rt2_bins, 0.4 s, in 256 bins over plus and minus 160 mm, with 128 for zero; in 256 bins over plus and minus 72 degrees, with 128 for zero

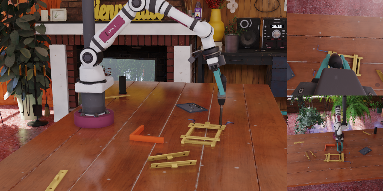R 542 -31 166, 30 -2 -95, -6 -100 0, 33. Camera 556 -1611 514, -20 95 -23, 98 20 -1

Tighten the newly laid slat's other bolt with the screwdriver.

0 128 128 124 128 128 128 254
